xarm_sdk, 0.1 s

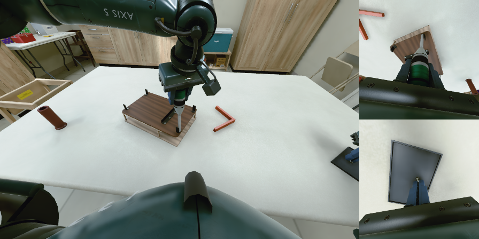R 397 -623 15, 1 0 -100, 50 86 0, 3. L 419 45 223, 29 17 -94, -50 87 0, 37. Base. Head 6 45. Camera 110 9 441, 70 7 -71, 10 -99 0
right.set_servo_cartesian([396.8, -622.8, 15.1, 180.0, 0.3, 149.7])
right.set_gripper_position(20)
left.set_servo_cartesian([419.4, 45.1, 223.3, -179.8, 19.7, -149.9])
left.set_gripper_position(290)
base.move(0.0, 0.0, 0.0)
head.move(6.0, 44.9)

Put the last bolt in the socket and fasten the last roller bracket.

right.set_servo_cartesian([396.7, -622.2, 12.0, 180.0, 0.2, 149.8])
right.set_gripper_position(0)
left.set_servo_cartesian([419.5, 44.7, 223.3, -180.0, 19.6, -150.0])
left.set_gripper_position(3)
base.move(0.1, -0.1, 0.0)
head.move(6.2, 45.1)
